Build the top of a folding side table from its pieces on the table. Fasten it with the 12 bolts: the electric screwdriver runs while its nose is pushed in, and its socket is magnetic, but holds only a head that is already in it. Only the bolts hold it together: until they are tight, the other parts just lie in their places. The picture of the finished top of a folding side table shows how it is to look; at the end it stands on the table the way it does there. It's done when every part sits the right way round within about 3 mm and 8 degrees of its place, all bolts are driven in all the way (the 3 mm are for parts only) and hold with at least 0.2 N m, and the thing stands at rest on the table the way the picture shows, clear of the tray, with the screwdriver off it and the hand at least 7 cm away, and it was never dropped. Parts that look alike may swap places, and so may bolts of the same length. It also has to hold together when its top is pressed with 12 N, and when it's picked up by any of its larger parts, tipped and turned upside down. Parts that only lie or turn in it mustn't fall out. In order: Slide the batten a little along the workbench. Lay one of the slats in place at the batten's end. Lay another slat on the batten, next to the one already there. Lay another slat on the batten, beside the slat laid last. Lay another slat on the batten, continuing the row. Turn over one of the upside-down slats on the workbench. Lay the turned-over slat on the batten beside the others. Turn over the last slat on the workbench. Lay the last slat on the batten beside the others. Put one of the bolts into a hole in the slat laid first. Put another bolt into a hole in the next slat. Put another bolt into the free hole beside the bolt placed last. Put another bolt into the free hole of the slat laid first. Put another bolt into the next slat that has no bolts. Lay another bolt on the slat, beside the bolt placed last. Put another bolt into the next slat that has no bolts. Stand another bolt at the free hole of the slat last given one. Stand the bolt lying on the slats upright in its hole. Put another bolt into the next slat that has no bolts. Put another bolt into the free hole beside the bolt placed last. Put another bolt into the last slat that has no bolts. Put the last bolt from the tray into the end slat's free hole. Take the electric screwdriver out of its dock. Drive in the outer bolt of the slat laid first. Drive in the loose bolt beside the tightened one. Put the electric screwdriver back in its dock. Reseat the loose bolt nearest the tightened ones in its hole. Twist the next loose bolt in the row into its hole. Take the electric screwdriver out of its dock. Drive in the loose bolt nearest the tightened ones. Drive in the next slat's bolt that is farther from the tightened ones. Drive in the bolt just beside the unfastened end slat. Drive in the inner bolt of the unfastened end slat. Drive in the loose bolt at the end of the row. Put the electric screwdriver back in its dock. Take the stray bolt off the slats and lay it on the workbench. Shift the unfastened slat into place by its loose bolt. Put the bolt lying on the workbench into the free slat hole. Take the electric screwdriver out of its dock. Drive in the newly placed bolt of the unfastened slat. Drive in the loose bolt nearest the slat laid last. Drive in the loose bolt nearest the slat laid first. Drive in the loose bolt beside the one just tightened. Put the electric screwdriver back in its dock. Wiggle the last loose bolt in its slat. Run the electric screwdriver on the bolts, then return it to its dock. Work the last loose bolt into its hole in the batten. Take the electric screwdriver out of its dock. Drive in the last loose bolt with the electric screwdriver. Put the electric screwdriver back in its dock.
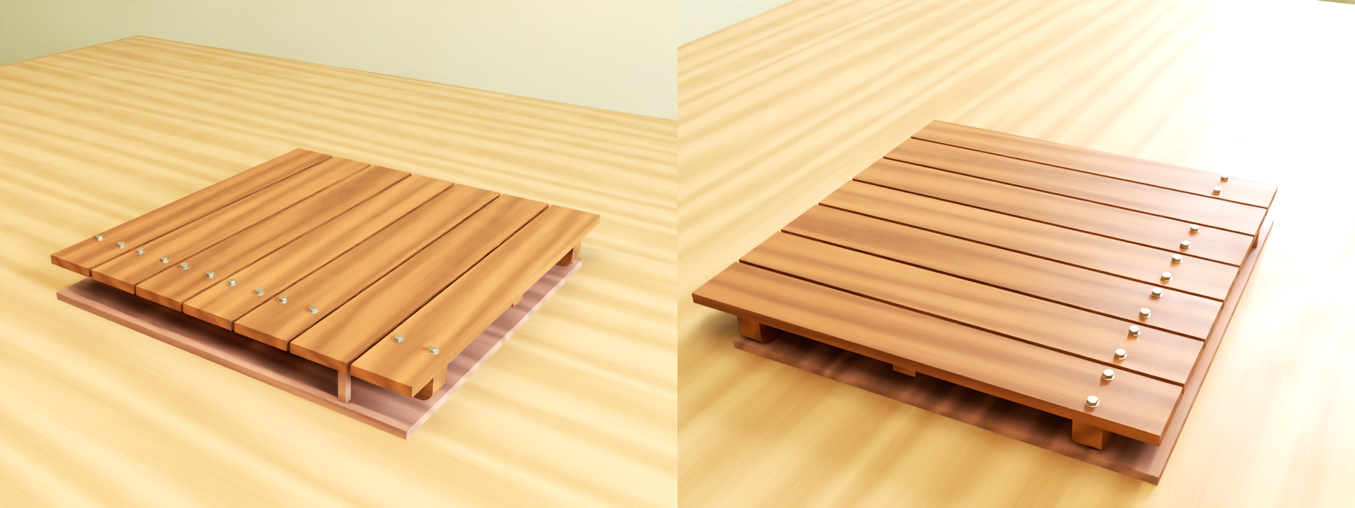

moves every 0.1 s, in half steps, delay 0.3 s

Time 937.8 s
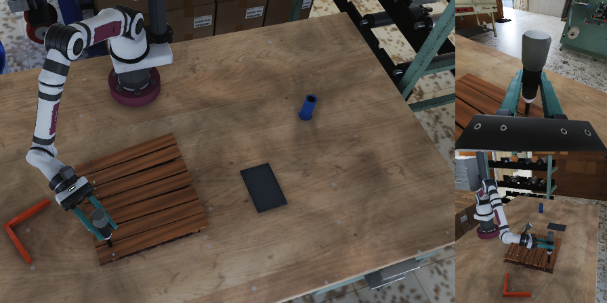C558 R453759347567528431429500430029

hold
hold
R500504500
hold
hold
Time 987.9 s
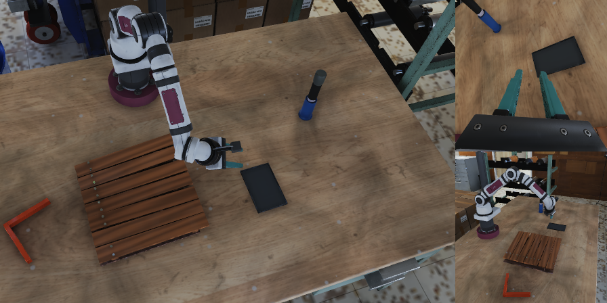C558 R530769406556577532496541409027

R406518442501530528500
R405516446499530529500
R403514448499532529500
R402514451499532527500
R400512455499532527503
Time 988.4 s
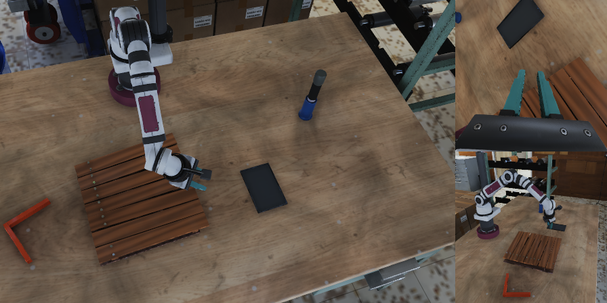C558 R505774390541589520461537416022

R399510457497532527500
R398508462496532525500
R396506464496532525495
R396504466496534525500
R397504470496532523500
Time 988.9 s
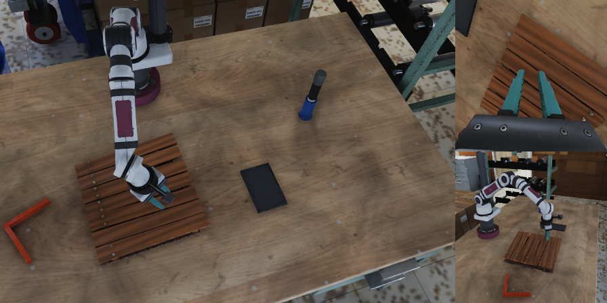C558 R479777377524597509431523432025

R404508475496530521500
R417514480495526519500
R434516485497520515500
R455518490498514511500
R473520495497508509500
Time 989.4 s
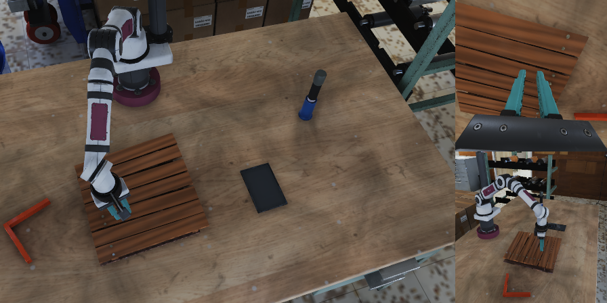C558 R450779368504600501410505457020

R489516496
R498512498
R500508500
hold
hold
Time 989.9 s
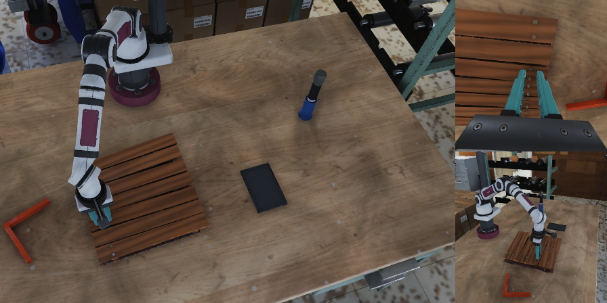C558 R443783367499600500407499464020

hold
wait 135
R500500500500500500496
R502504500
R502508500500500500493
R502512498
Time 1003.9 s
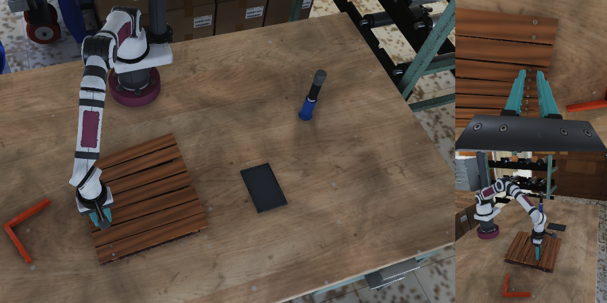C558 R443784367499600499407499463020

R502516498
R502516500
R502512500
R500508500
R500506500
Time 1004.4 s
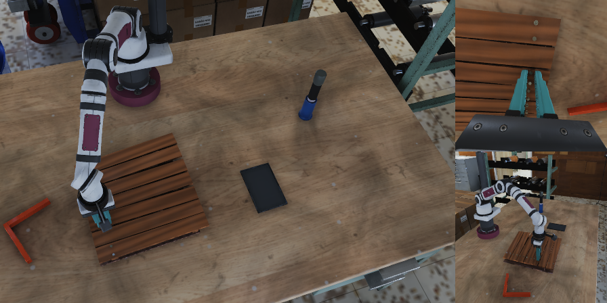C558 R443787366499600499407499463013

hold
hold
R500500500500502500487
hold
R500500500500500500500
